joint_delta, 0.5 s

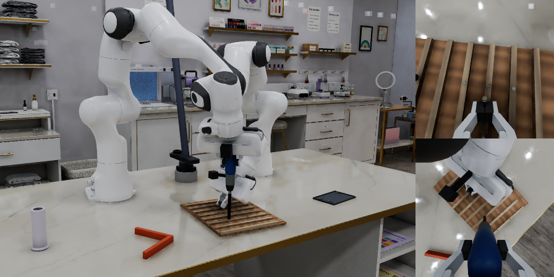R joints 22 8 -3 126 23 56 -127, 532 -151 210, -24 26 -94, 76 65 -1, 34. L joints 60 36 -8 119 101 25 48, 423 -105 32, 0 -58 -81, -100 1 0, 2. Camera 1574 -923 509, -82 54 -17, 55 84 1

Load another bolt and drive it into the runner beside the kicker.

R501502501506502489497466 L500506500497504500497501
